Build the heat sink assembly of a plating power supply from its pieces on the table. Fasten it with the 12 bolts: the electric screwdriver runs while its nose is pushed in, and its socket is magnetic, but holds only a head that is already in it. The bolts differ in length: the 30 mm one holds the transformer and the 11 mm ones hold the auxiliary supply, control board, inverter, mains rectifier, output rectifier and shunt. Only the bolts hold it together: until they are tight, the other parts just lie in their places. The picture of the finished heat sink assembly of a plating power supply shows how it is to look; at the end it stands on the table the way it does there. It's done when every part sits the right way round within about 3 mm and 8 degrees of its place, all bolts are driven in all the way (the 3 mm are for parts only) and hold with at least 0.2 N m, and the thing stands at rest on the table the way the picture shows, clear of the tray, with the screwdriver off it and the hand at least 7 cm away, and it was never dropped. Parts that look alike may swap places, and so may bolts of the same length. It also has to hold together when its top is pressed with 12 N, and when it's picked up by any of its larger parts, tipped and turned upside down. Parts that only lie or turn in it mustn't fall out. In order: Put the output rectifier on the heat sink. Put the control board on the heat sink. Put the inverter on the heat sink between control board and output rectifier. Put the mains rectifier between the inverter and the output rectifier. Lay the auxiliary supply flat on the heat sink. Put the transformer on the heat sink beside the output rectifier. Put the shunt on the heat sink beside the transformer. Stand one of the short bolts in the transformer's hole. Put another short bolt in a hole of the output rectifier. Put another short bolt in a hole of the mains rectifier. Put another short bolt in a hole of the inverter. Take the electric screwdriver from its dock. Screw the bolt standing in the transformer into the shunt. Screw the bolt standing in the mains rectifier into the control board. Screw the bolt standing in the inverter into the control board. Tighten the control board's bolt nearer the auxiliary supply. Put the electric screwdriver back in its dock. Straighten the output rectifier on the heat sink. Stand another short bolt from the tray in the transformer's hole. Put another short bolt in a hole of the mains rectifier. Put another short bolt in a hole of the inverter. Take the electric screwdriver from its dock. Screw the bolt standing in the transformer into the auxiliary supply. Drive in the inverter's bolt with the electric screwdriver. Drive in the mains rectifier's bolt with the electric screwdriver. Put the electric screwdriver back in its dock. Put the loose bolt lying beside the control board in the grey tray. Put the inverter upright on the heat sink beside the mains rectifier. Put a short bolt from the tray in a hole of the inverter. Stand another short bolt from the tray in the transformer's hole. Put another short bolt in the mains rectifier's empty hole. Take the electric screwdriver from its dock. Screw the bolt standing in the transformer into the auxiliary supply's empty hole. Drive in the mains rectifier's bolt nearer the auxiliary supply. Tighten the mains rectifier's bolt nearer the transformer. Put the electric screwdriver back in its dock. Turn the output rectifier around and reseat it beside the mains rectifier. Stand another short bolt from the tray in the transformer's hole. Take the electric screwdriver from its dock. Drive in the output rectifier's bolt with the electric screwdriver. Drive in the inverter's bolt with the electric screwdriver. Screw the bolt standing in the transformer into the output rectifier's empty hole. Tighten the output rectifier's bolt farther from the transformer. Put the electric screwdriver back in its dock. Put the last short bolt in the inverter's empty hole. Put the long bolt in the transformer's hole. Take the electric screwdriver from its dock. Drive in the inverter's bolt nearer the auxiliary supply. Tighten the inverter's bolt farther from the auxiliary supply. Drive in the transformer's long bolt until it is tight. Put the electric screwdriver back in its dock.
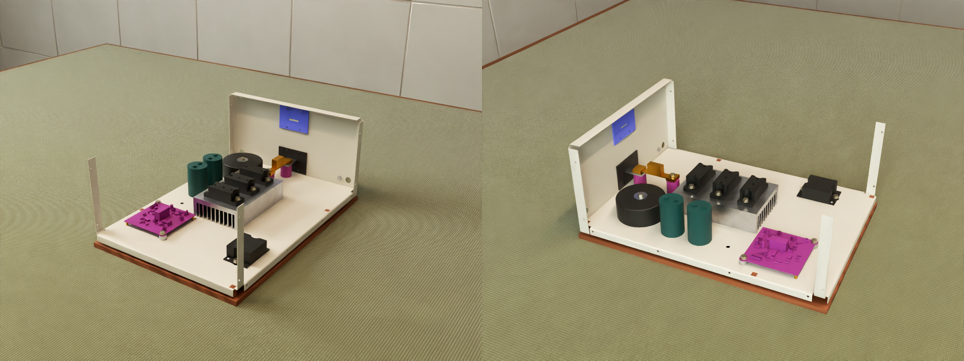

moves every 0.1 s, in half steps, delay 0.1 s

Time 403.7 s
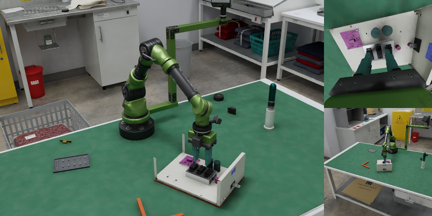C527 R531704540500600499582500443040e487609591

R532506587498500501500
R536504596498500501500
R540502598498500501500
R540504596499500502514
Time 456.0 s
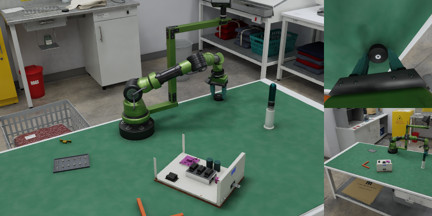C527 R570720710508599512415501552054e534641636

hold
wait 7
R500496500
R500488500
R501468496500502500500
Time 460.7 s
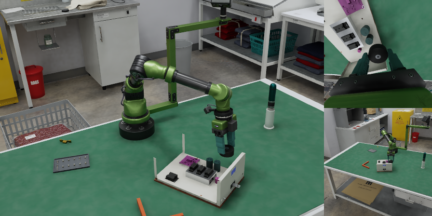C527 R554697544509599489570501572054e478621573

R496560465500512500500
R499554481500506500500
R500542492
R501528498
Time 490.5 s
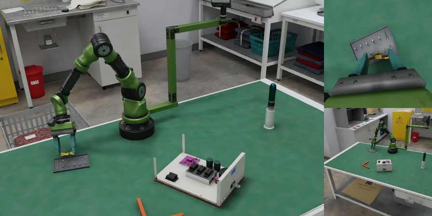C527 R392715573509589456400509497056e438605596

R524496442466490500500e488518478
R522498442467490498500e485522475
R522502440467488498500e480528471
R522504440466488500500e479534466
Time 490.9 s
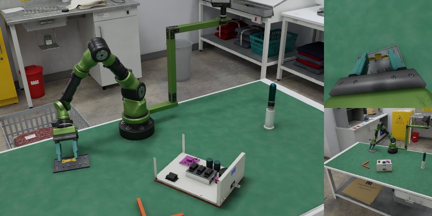C527 R397714561514576437401507487056e436609592

R522504442465490500500e477538464
R522506442465490498500e478544462
R521508444467490498500e480546463
R518510453473492500500e484546464
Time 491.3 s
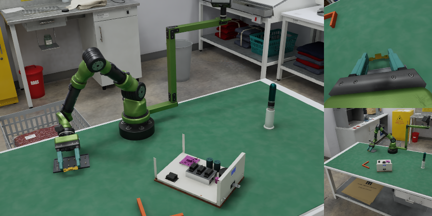C527 R402715548520558421403503477056e431617584

R512514466479494500500e489542467
R510516480488496498500e494536473
R505516491
R501512498e503518484
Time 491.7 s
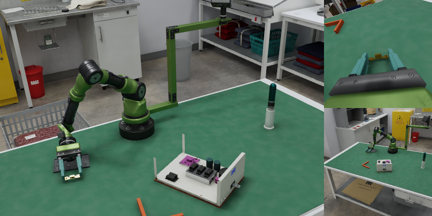C527 R405718540525545414404500472056e428626577

hold
R501504502499498502500e505510491
hold
R500500500500500500500
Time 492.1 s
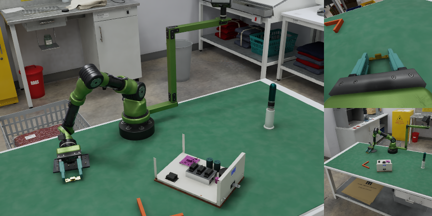C527 R405720540525544414404499472056e429629575

hold
R500500500
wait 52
R500500500500500500512
hold
hold
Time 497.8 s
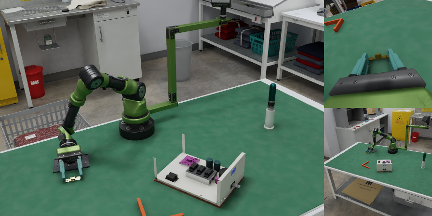C527 R405720540525544414404499472056e429629575

hold
hold
R500496500
R500490500
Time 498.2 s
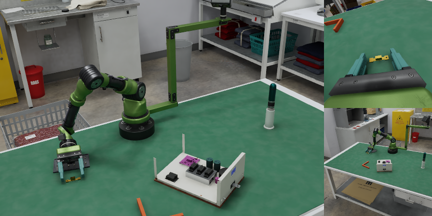C527 R405720540525544414404499472068e429629575

R500484500
R500482500502502501500
R498486499506508502500
R496492499510514501497
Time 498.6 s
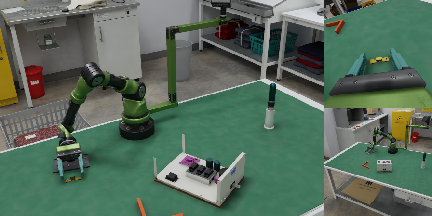C527 R405717540524545414404499472068e431626575

R496498499515520500500
R494500498518526503500
R494502498522530503500
R494502498522530503497
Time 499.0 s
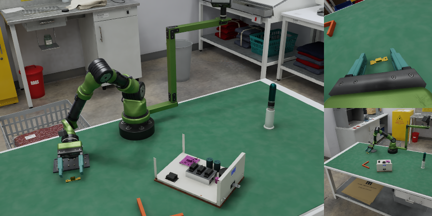C527 R404716540512554416401500486065e441622574

R496502501521530500500
R496500501521532500497
R496500501521532498500
R496500501522530496497
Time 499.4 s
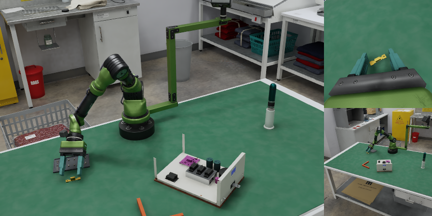C527 R403716540493567426400500509059e456619574

R495500503523530494500
R497500503521530494500
R499500502521532494500
R499500502521532492497
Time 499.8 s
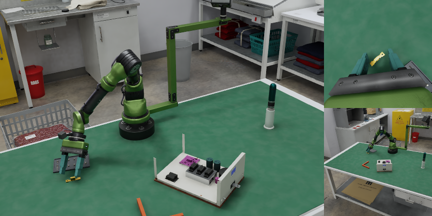C527 R402716540481578440405501531056e467616577

R498500501519530491500
R498500501517530491497e519498506
R499500502518532489500
R501498502519532487500
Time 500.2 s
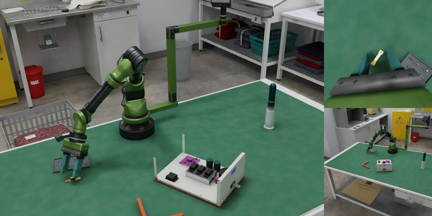C527 R402716540475587457414500551050e472614579

R501498504517532486500
R501500504517532486500
R503500503515532484500
R503498503513532483503
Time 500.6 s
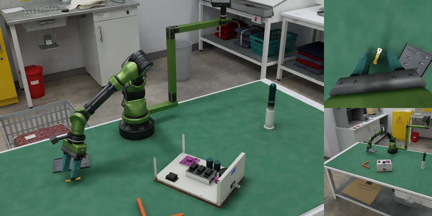C527 R402716541475594474428500570050e477618576

R503498503513530483500
R504498501514530481500
R504498501512532481500
R506498502510532482503
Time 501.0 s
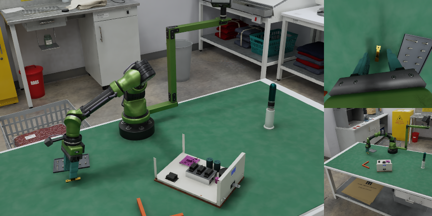C527 R403716541484598489446500584050e478625571

R506498500510528482497
R504496499508526481500
R504498499504520487500
R504500499503512490500
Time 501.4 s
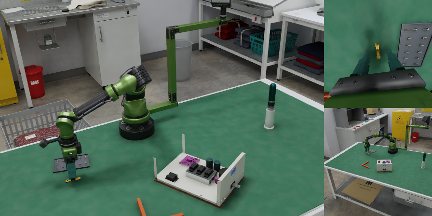C527 R404715541496600498466500594050e474628567

R502500499502506494500
hold
hold
R500500500500500500503
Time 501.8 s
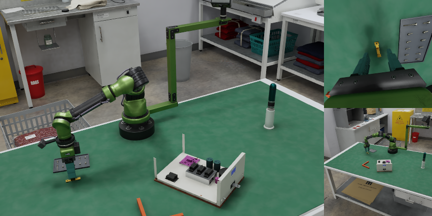C527 R404715541501600500472500596050e472629567

hold
hold
hold
R500500500500500500497
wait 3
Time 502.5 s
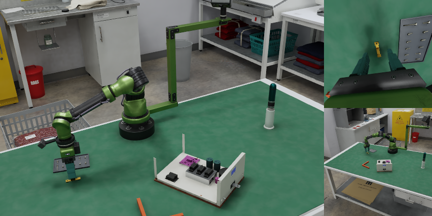C527 R404715541501600500472500596053e472629567

R500500500500500500508
hold
hold
hold
hold
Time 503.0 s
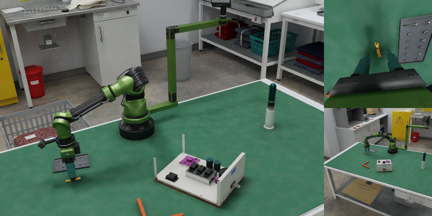C527 R404715541501600500472500596049e472629567

R499500502500500500497
R500502500500500500495
R500504500500500500495
R500512500
R502520501500500500495
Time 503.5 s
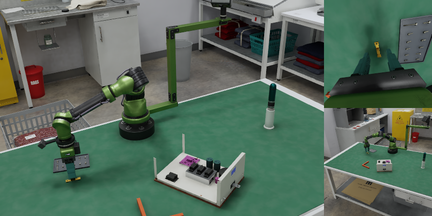C527 R404715541501600500472500596046e472629567

R502526501
R501528498499500502495
R500526500499500502495
R500518500500500500495
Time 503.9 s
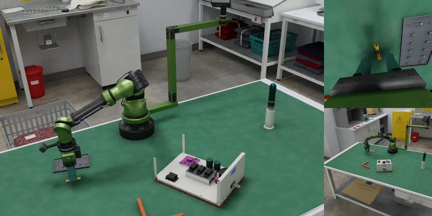C527 R404720541500600500472500596041e472632565

R500510500
R501504498500500500495
R500502500500500500504
R500500500500500500504
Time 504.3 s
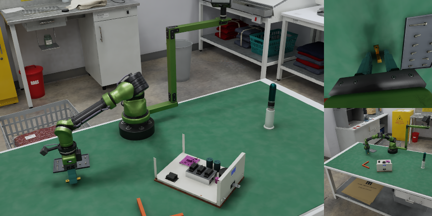C527 R404723541500600500472500596036e472633564

R500500500500500500504
R500500500500500500504
R500500500500500500504
hold
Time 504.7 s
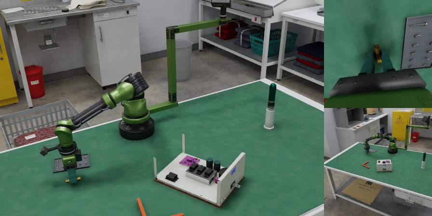C527 R404723541500600500472500596024e472633564

hold
hold
R500500500500500500495
hold
R500500500500500500495
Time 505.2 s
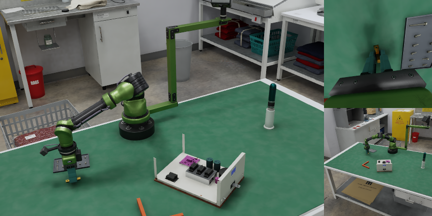C527 R404723541500600500472500596017e472633564

hold
R500500500500500500496
hold
R500500500500500500497
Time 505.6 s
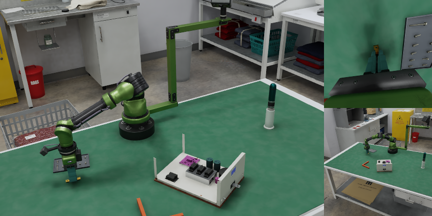C527 R404723541500600500472500596007e472633564

hold
hold
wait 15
R500494500
R501486498500498500500
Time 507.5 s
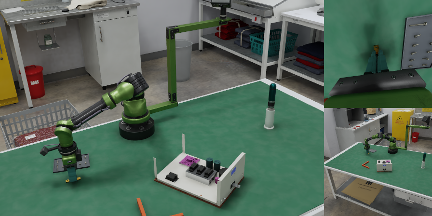C527 R404723541500600500472500596007e472633564

R505480497498494499500
R511474497500488500500
R519474493500478500500
R527478487500470500500
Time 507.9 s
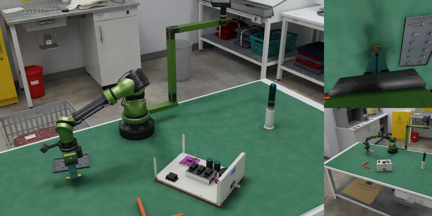C527 R406718541500600500465500594007e473631566

R531482488500466500500
R533482489500462500500
R533484487500462500500
R535484488500462500500
